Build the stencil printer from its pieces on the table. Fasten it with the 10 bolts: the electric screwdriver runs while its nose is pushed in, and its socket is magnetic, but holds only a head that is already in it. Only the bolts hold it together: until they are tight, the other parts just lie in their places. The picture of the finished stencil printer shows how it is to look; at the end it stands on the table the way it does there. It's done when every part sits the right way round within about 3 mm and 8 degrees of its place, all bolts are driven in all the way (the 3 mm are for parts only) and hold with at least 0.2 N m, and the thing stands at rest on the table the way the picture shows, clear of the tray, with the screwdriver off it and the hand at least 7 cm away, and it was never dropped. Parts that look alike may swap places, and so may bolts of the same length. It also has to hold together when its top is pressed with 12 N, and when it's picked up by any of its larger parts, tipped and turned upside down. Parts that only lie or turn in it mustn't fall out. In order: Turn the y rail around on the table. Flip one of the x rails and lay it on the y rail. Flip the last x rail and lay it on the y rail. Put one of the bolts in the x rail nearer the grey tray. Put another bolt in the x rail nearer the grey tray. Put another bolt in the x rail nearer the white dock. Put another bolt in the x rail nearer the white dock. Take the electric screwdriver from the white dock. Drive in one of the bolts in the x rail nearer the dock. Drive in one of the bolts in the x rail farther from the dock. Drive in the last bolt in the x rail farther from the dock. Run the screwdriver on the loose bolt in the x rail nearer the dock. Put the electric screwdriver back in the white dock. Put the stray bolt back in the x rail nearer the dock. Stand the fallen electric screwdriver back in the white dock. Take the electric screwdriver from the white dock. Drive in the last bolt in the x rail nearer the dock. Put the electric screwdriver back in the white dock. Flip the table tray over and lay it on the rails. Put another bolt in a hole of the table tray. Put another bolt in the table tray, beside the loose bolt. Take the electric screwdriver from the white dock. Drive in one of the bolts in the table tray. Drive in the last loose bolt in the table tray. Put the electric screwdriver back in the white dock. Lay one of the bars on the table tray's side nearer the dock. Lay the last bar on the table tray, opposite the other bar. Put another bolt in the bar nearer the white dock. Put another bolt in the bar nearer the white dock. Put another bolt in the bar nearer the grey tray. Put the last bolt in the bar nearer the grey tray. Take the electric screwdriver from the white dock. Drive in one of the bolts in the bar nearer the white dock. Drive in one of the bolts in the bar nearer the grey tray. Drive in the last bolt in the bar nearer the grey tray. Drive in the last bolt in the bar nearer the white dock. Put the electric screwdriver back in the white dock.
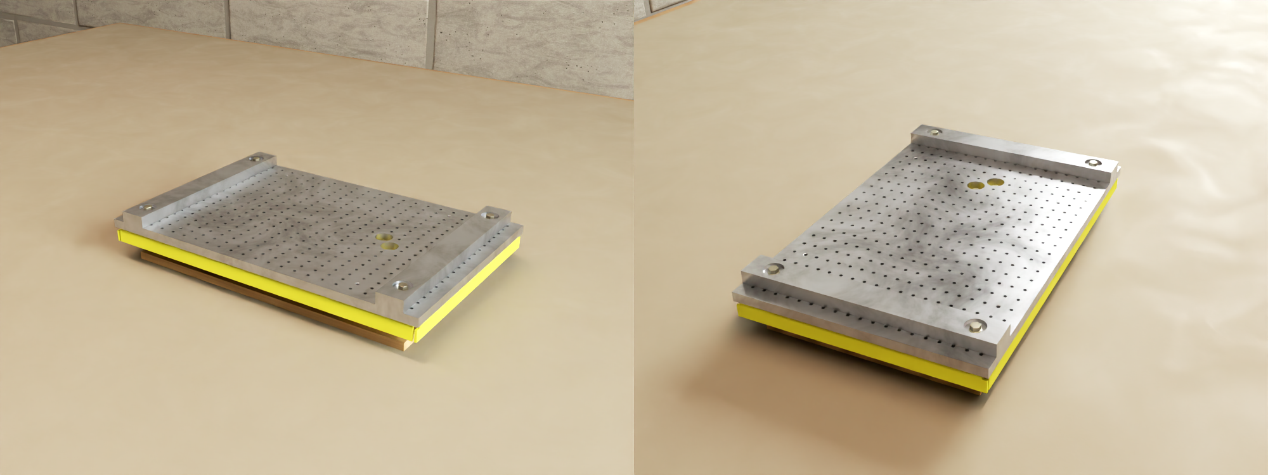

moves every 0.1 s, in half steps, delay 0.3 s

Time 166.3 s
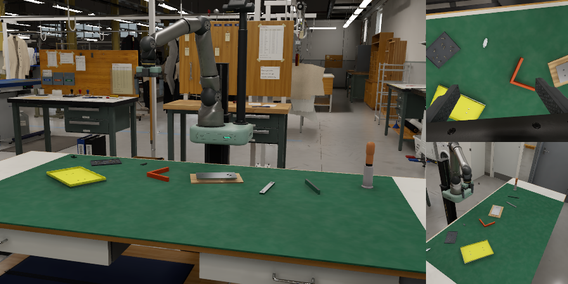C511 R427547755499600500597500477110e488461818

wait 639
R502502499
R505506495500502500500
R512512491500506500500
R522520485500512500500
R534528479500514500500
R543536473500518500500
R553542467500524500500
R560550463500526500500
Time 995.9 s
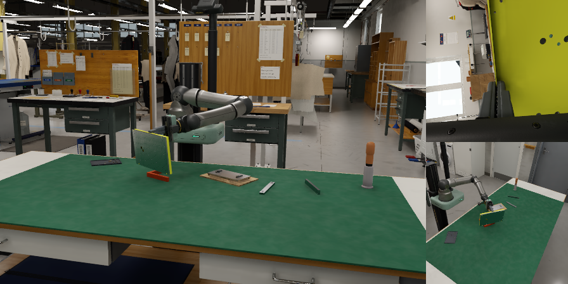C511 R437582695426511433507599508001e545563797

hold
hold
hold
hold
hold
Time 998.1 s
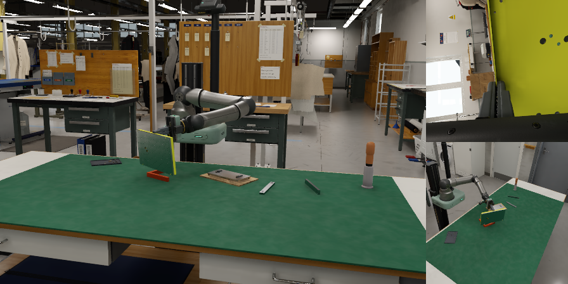C511 R441582694426510433507599508001e548564797

R569496496498496501500
R575496495498496501500
R582492493498496501500
R584492493498496501500
R585494495498494501500
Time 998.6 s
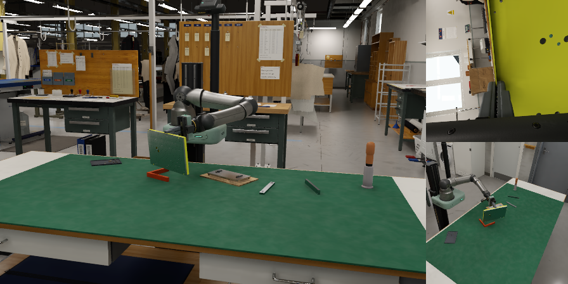C511 R455582693428511431507599508001e552565806

R585494495
R586494493498496501500
R582498493498494501500
R577502497
R568506498498496501500
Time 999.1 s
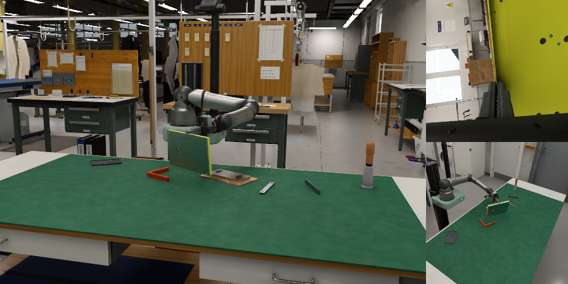C511 R479582692431511429507599508001e555569817

R558510497
R546512498500496502500
R535516498e496524507
R525516500
R516516500
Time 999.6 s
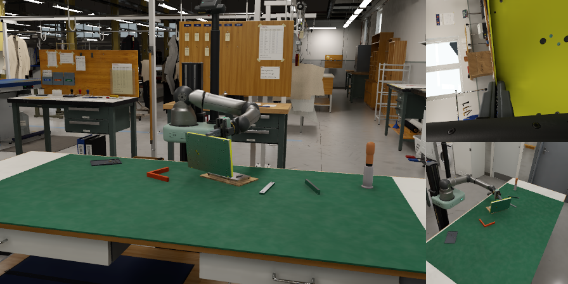C511 R499584690433511427507599508001e556573823

R508514502
R502512500
R500508502
R500502502
R500498502
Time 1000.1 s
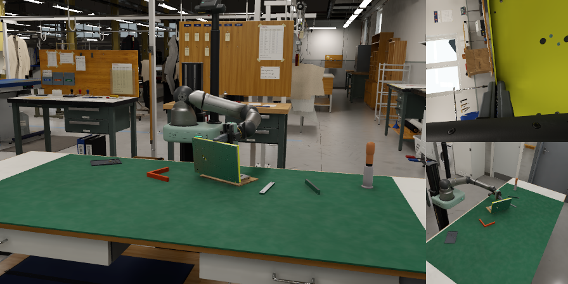C511 R506590690434511426507599509001e555577824

R498496500
hold
hold
R501494502
hold
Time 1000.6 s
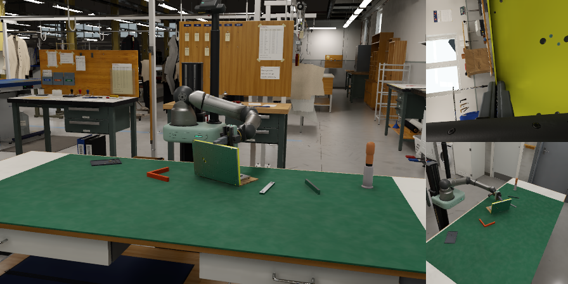C511 R506592690434511426507599509001e554579824

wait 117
Re505478497
Re510456494
Re508454494
R500494502498500501500e506456493
Re504454491
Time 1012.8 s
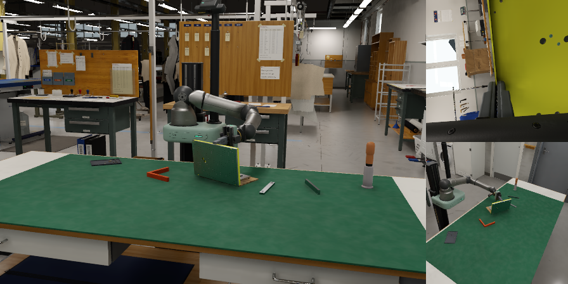C511 R506592690434511426507599509001e555576824

Re503456488
Re501456488
Re499454487
Re497452485
Re496454483
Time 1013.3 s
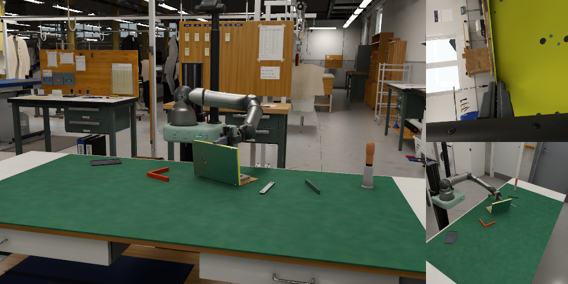C511 R506592690434511426507599509001e556563821

Re495460485
hold
hold
hold
hold
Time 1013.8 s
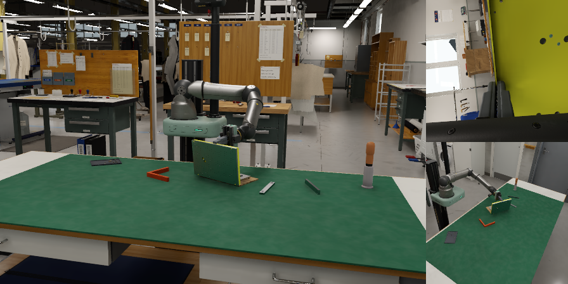C511 R506592690434511426507599509001e556550817

hold
hold
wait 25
R498496500498498501500
R497496497498496501500
R497498497
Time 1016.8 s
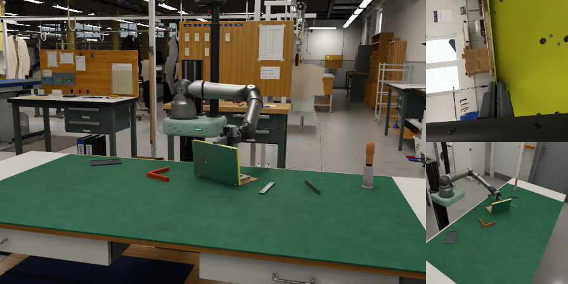C511 R506592690434511426507599509001e556549816

R498500500
R500504500
R500502502
R499500504497500503500
R499498504
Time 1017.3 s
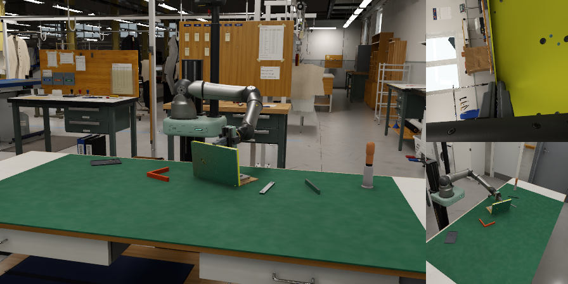C511 R505593690435511425507599509001e556551816

R501498502
R501498502
R503496505495500503500
R506496510492500506500
R509496512490500508500
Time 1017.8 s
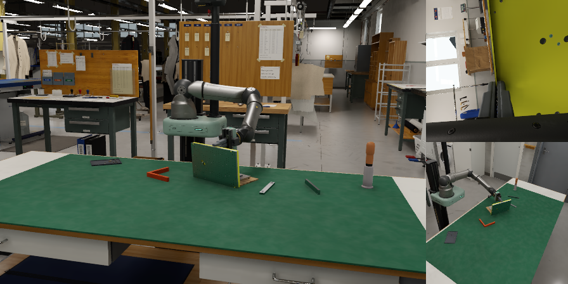C511 R505595690435510424506599508001e556553817

R511496515488500509500
R512496517487498511500
R514496520485498513500
R513496522485500513500
R514498520485502513500
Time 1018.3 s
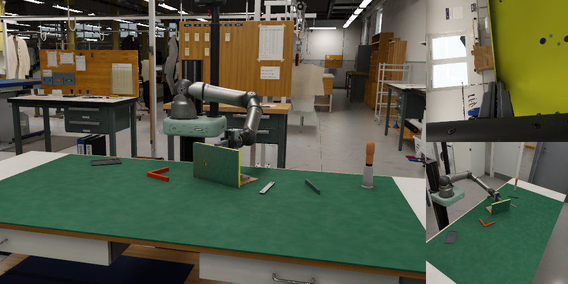C511 R508595693435500424500600501001e556559820

R514498520485502513500
R514498520485500513500
R512498517485500511500
R510500517487500511500
R509500514490500508500
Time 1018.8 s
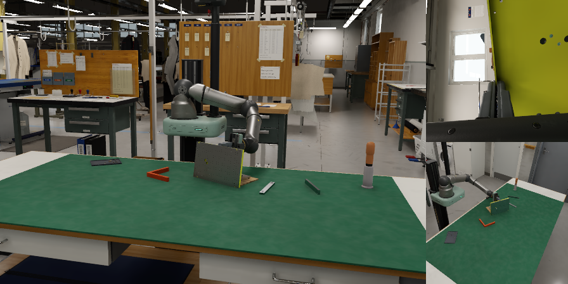C511 R512595698436483425488599488001e554571826

R504498509492502506500
R501498504e499498496
R497496503496502501500
R498496501
hold
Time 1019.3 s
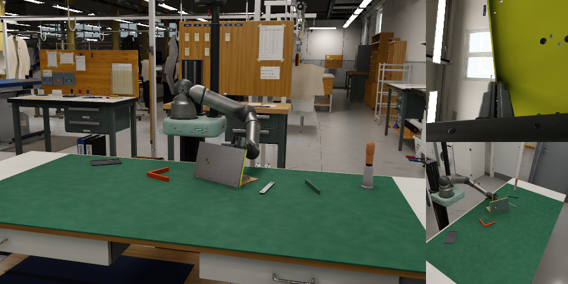C511 R515596701438472426481596480001e552578829

hold
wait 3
R498500501500500500527
hold
hold
hold
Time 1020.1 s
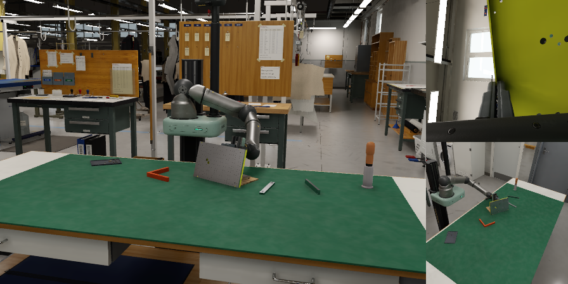C511 R515596702438472427481596480002e553577828

hold
Re503490495
Re507476489
Re508470485
R500498500
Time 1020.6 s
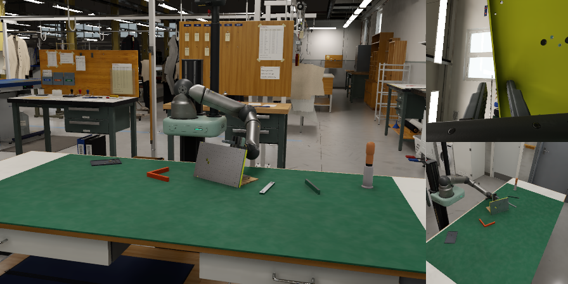C511 R515596702438472427481596479028e553577828

R503498503
R507498506500500498500
R510502509
R513504513502500499500
R514506518505500497500
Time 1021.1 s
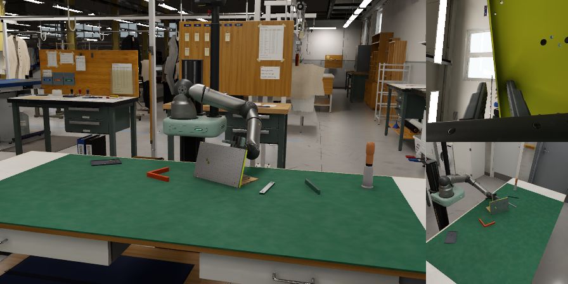C511 R515596702438472427481596480028e554573826

R517506523508500494500
R519506525511502490500e513452515
R521508523513500489500e513436505
R520512521515500487500e512428501
R518516521518500486500e508426494
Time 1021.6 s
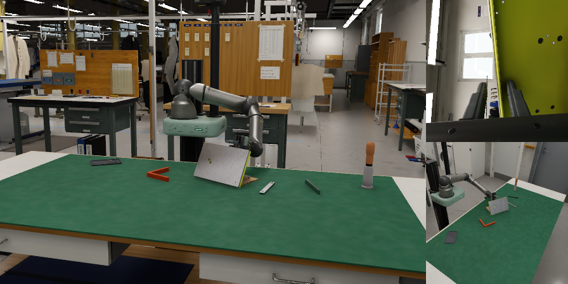C511 R520598707437479425485598484028e556569830

R516520518518500484500
R515522516518500484500
R514524518518500484500
R515524516519500482500
R515526516521500482500
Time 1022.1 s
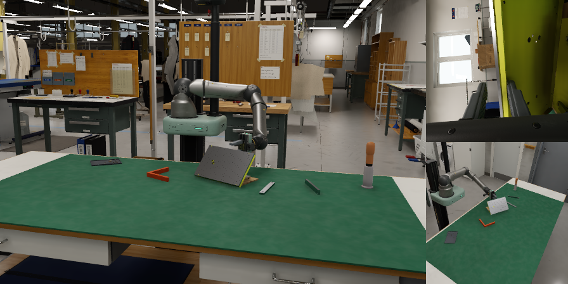C511 R525603713435500424499600501029e558550831

R515526516518500484500
R513528515518500486500
R511530515515500487500
R509528512513500489500
R508526510511500490500
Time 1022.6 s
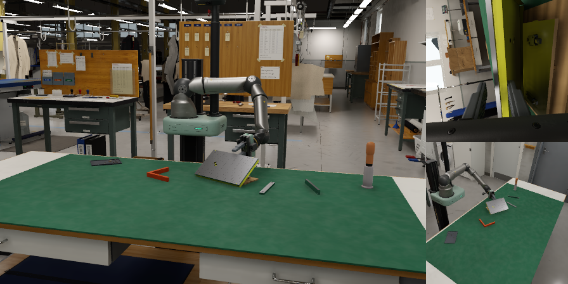C511 R529611718437525426515597519029e558538829

R506522508508502492500
R505520505507500496500
R505518505505500497500
R503514505503500497500
R501512502
